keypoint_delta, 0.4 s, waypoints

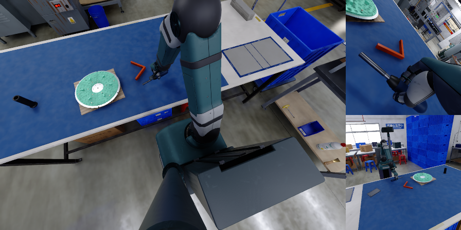R -108 649 544, 6 100 3, -53 0 85, 24, tips 15 27 124, 22 66 125, 4 67 125. Base. Camera 715, 0 93 36, 100 0 0

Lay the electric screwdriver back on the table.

R501508501489500510506500485t503522493i499486496m500493497 B500500500
